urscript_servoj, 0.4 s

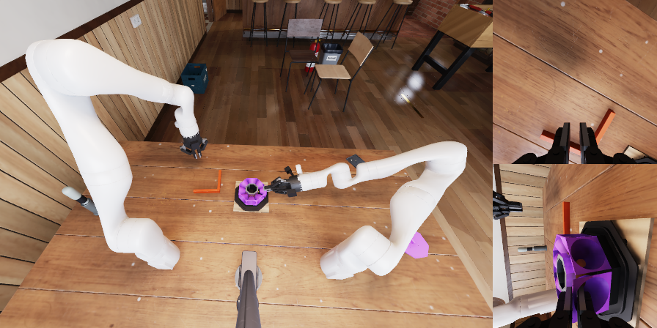R joints -47 82 -58 131 -36 9 55, 352 -80 84, -2 92 -38, 2 -38 -92, 5. L joints -2 26 -14 103 8 52 -46, 482 270 161, 0 0 -100, 50 -87 0, 11. Camera -85 4 819, 62 3 -79, 5 -100 0
servoj([-0.8271, 1.4312, -1.0086, 2.2862, -0.6315, 0.1541, 0.9685]) # right
rq_move(241) # right
servoj([-0.0416, 0.4606, -0.2518, 1.7933, 0.1412, 0.9048, -0.7955]) # left
rq_move(223) # left

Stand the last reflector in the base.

servoj([-0.8183, 1.4496, -1.0159, 2.2866, -0.6312, 0.1315, 0.9721]) # right
rq_move(255) # right
